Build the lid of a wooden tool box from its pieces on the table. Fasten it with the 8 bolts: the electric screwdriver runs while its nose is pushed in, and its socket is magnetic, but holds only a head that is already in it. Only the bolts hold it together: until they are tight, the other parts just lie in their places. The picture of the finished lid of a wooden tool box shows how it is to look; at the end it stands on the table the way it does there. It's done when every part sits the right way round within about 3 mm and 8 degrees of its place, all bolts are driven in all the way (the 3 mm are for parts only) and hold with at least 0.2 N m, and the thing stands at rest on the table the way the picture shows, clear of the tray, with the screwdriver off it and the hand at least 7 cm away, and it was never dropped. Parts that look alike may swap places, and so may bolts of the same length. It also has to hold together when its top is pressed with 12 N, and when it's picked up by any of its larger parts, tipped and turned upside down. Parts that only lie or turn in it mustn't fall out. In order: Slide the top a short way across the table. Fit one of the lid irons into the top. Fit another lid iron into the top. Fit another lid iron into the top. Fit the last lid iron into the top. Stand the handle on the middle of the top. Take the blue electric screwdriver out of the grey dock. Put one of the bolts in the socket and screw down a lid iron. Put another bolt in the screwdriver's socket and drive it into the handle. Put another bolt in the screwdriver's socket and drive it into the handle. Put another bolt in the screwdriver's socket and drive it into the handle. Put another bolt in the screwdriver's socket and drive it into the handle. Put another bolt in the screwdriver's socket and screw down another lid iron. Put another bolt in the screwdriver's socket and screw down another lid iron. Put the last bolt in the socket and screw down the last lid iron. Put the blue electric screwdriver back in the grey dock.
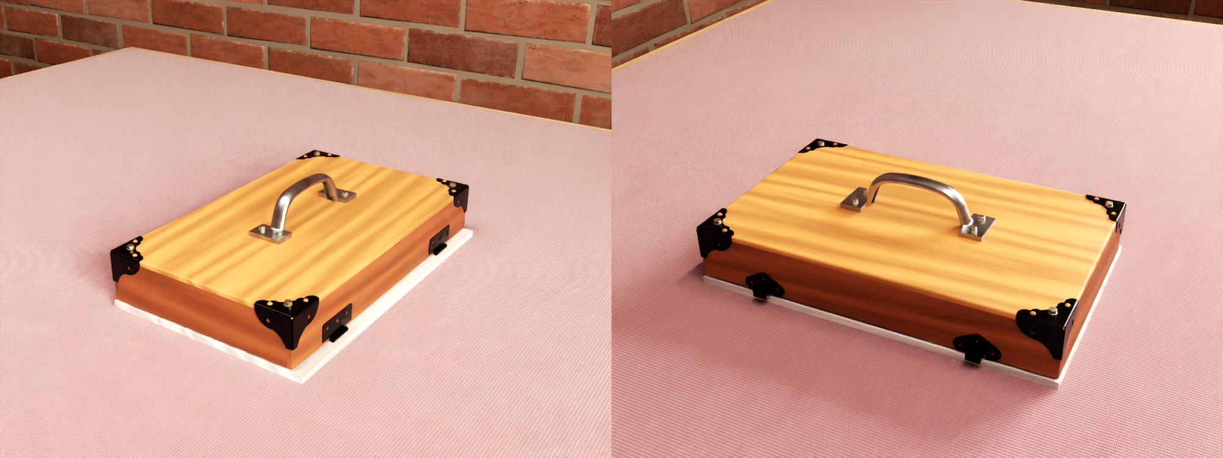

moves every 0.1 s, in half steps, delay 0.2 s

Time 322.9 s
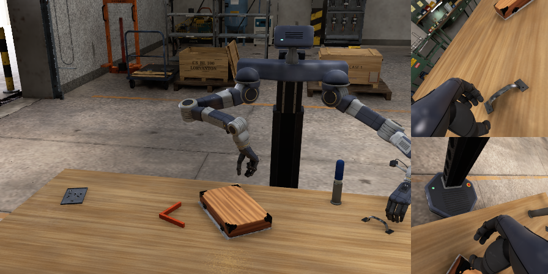C520 R541707686472594479586535538028t515525624i524568626m506568625r490540566l479539559e479645735 L679712608501600500582499558038t514480625i521427625m504427626r488426622l472424609e709660697

L464476522
L473482519
L482488511
L492494506
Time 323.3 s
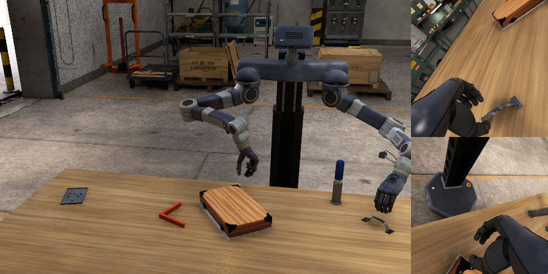C520 R541707686472594479586534538028t515525624i524568626m506568625r490540566l479539559e479646735 L672707612501600500582499558038t514480625i521427625m504427626r488426622l472424609e711659700

hold
hold
hold
hold
hold
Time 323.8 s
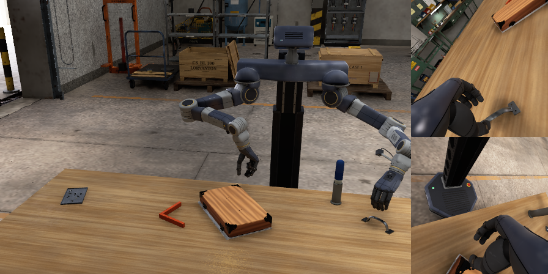C520 R541707686472594479586535538028t515525624i524568626m506568625r490540566l479539559e479646735 L670706613500600500582499558038t514480625i521427625m504427626r488426622l472424609e711660700

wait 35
L499504501t501497500i500501500m500501500r500502500l500502500
L500520503t501492498i500503499m500502499
L500534503t501485497i500507499m500505499r500504500l500505500
L501540501t502476493i500513497m500507498e493512502
L499540501t502480494m500507499r500503500
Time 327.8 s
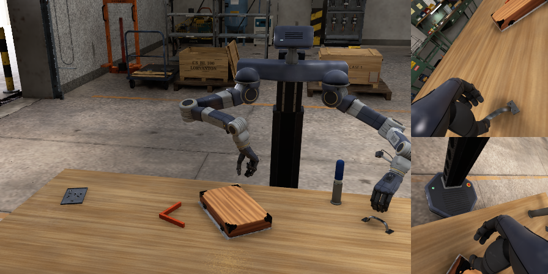C520 R541707686472594479586535538028t515525624i524568626m506568625r490540566l479539559e479646735 L670711613500600500582499558028t515472623i521430625m504429625r488428622l472426609e710662700

L500538503t501487496i500508498m500506499
L500534503t498518505i500493502m500498501
L500528503i500491503
L501522501
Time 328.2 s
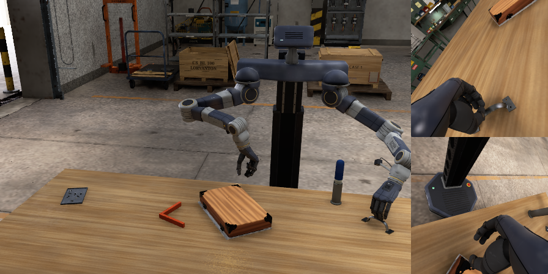C520 R541707686472594479586535538028t515525624i524568626m506568625r490540566l479539559e479645735 L670719613500600501582499558004t516456619i521440623m504436624r488431622l472429609e709665701

L499516501m500498501
L499510501
L500504503
hold
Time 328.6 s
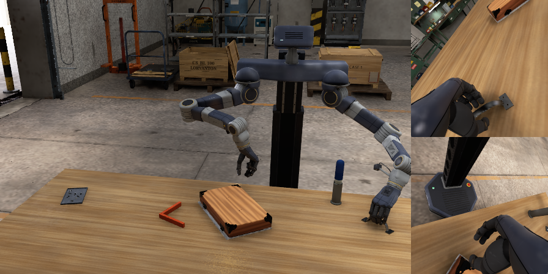C520 R541707686472594479586535538028t515525624i524568626m506568625r490540566l479539559e479645735 L670723613500600500582500558028t515475624i521432625m504432625r488431622l472429609e707667701

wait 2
Li500501500m500501500r500501500l500501500
Lt500496500i500505500m500505500r500505500l500505500
Lr500505500
Li500505500m500505500r500505500l500505500
Lt500497500i500505500m500505500r500505500l501505500
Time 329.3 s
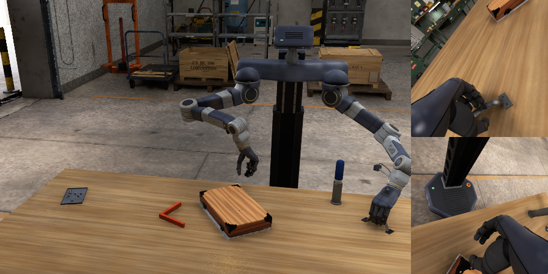C520 R541707686472594479586535538028t515525624i524568626m506568625r490540566l479539559e479645735 L670724613500600500582500558022t515472624i521436625m504435626r488435622l472433609e707667701

Lt500497501i500505500m500505500r500505500l501505500
Li500505500m500506500r500505500l500505500
Lt500496500i500506500m500506500r500501500l500505500
Lt500494500i500506500m500506500l500505500
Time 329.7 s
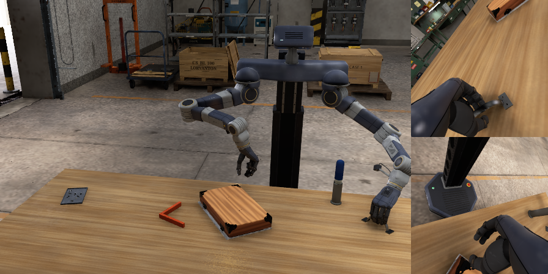C520 R541707686472594479586535538028t515525624i524568626m506568625r490540566l479539559e479645735 L670724613500600500582500558014t515469625i521440626m504440626r487440622l473438609e707667701

Lt500494500i500506500m500506500l500505500
Lt500497499i500502499m500501499r500501500l500507500
Lt501495498i500502498m500501498
hold
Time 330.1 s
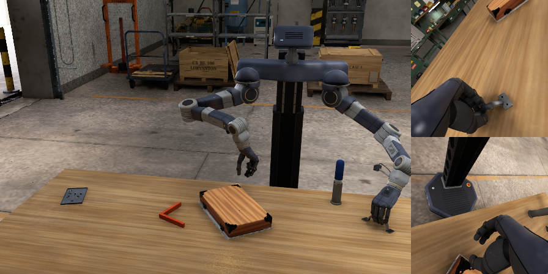C520 R541707686472594479586535538028t515525624i524568626m506568625r490540566l479539559e479645735 L670724613500600500582499558006t515467625i521445626m504446627r487440622l472444609e707667701

Lt501493498i500504499m500504499r500501499l500504500
Lt500494499
Li499505499
Li499505499
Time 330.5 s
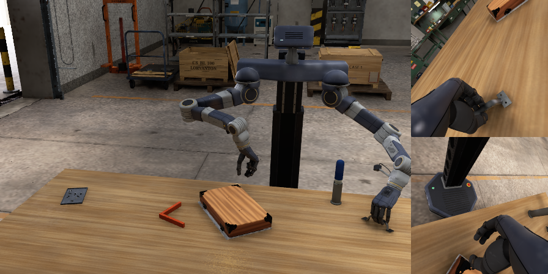C520 R541707686472594479586535538028t515525624i524568626m506568625r490540566l479539559e479645735 L670724613500600500582499558004t515464624i521445625m504446625r488442621l472450610e707667701

hold
Lr500499500
Lm500500501
hold
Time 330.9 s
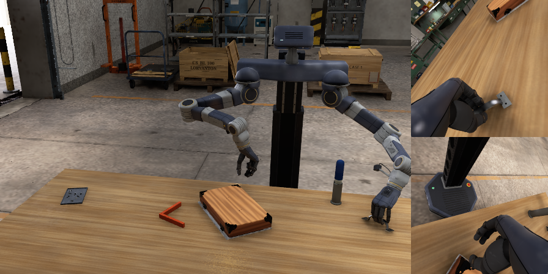C520 R541707686472594479586535538028t515525624i524568626m506568625r490540566l479539559e479645735 L670724613500600500582499558001t515464624i521447626m504448625r487442621l472452609e707667701

hold
Lm500501499
hold
hold
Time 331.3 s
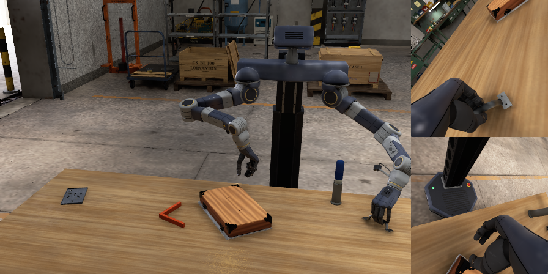C520 R541707686472594479586535538028t515525624i524568626m506568625r490540566l479539559e479645735 L670724613500600500582499558001t515464624i521447626m504448626r487440621l472452609e707667701

hold
L499492501
L499482501
L501474501
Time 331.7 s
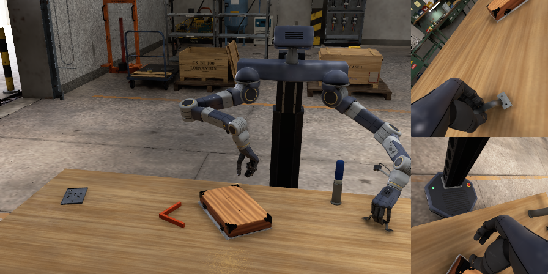C520 R541707686472594479586535538028t515525624i524568626m506568625r490540566l479539559e479645735 L670724613500600500582499558001t515464624i521447626m504448625r487441621l472452609e707667701

L501470501
L499472501e507484498
L497478503
L500486503
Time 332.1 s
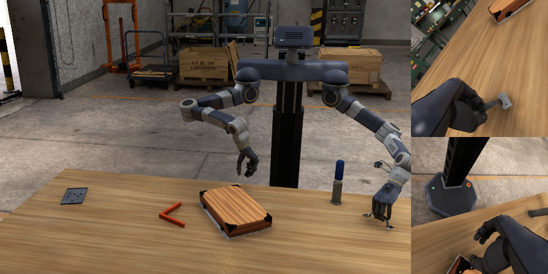C520 R541707686472594479586535538028t515525624i524568626m506568625r490540566l479539559e479645735 L670718613500600500582500558001t515464624i521447626m504448625r487441621l472452609e709664701

L499492501
L499496501
hold
hold
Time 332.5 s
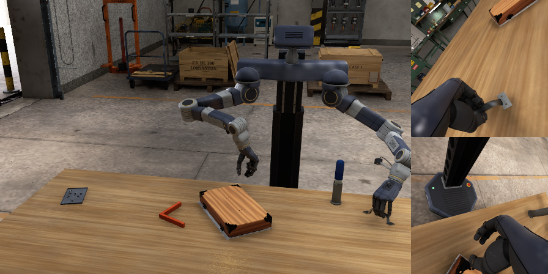C520 R541707686472594479586535538028t515525624i524568626m506568625r490540566l479539559e479645735 L670716613500600500582499558001t515464624i521447626m504448625r487441621l472452609e709663701

hold
hold
hold
hold
hold
hold
hold
hold
hold
hold
hold
Lm500499500
hold
hold
Lm500501500
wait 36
L500486503
L500472503
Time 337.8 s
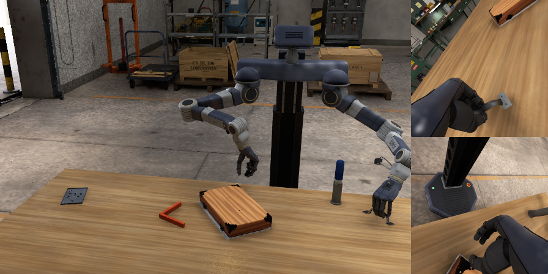C520 R541707686472594479586535538028t515525624i524568626m506568625r490540566l479539559e479645735 L670716613500600500582499558001t515464624i521447626m504448625r487440621l472452609e709663701

L500460503
L500454503
L499456501
L499460501e510478495
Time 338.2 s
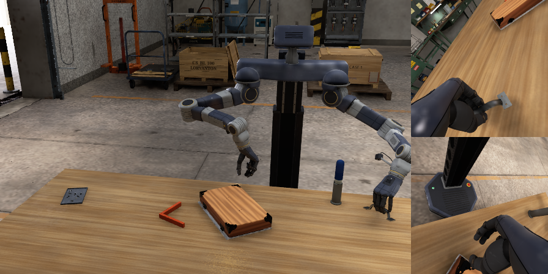C520 R541707686472594479586535538028t515525624i524568626m506568625r490540566l479539559e479645735 L670708613500600500582500558001t515464624i521447626m504448625r487440621l472452609e711661701

L499468501t501496499
L501476501
L499484501
L499492501
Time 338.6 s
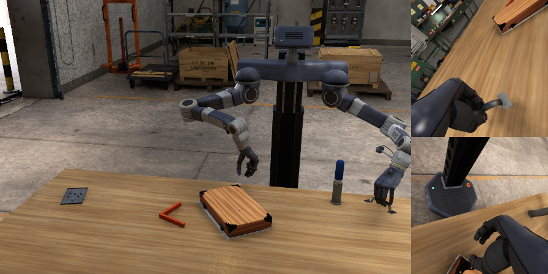C520 R541707686472594479586534538028t515525624i524568626m506568625r490540566l479539559e479645735 L670702613500600500582499558001t515464624i521447626m504448625r487440621l472452609e712657700

hold
hold
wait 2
B500497497
B502488487
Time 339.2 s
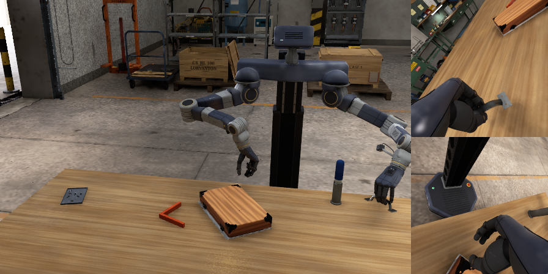C520 R541707686472594479586535538028t515525624i524568626m506568625r490540566l479539559e479645735 L670701613500600500582499558001t515464624i521447626m504448625r487440621l472452609e712657700

B504474472
B505460458
L486494504499500499500 B506450447
B506443440
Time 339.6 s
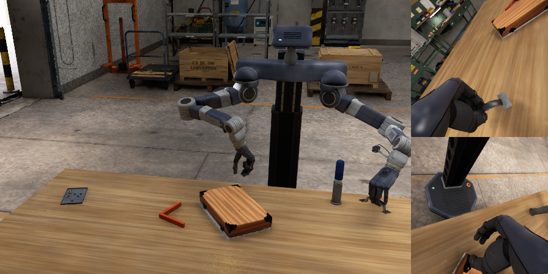C520 R531707690470593480588535533028t515525624i524568626m506568625r490540566l479539559e467645746 L655702610499600500585500553001t515464624i521447626m504448625r487440621l472452609e697657692

B506440437
B506442439
B506448445
B505458454
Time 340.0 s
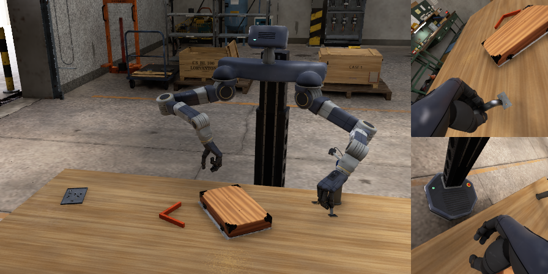C520 R491707708468594486592534516028t515525624i524568626m506568625r490540566l479539559e440645775 L599701606500600500593500537001t515464624i521447626m504448625r487440621l472452609e657657680

B503470467
B502483482
hold
hold
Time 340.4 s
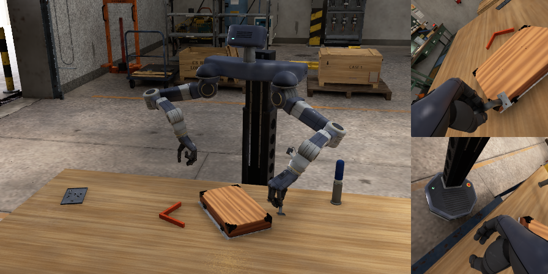C520 R468707725467594490594534505028t515525624i524568626m506568625r490540566l479539559e428645793 L563701610501600500597499525001t515464624i521447626m504448625r487440621l472452609e633657676

hold
hold
hold
hold
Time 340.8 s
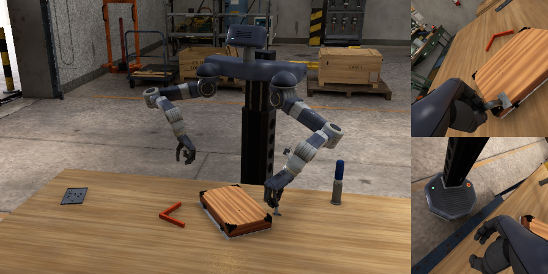C520 R469707724466594490594535505028t515525624i524568626m506568625r490540566l479539559e428645793 L564702610500600500597500525001t515464624i521447626m504448625r487440621l472452609e634657676

hold
L501498501
hold
hold
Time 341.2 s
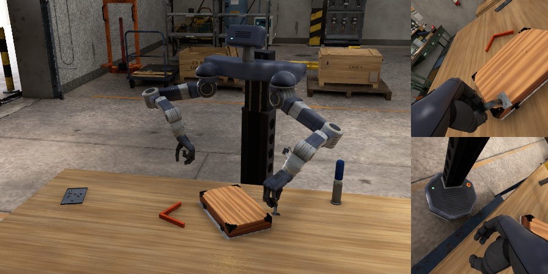C520 R468707725466594490594534505028t515525624i524568626m506568625r490540566l479539559e428645793 L563701610500600500597500525001t515464624i521447626m504448625r487440621l472452609e633657676

hold
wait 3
L495498506
L481498512499496499500
L464498522499494499500
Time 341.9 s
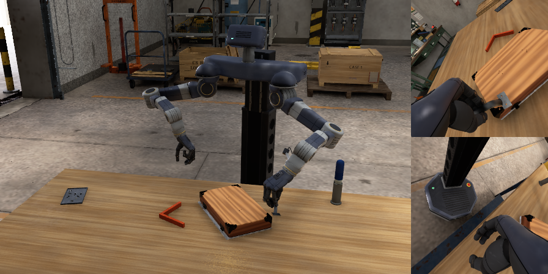C520 R469707725466594490594535505028t515525624i524568626m506568625r490540566l479539559e428645793 L562701610500600500597500525001t515464624i521447626m504448625r487440621l472452609e633657676

L453498528496492499500
L445498531496490499500
L440500535496490499500e490496491
L438500536496490499500
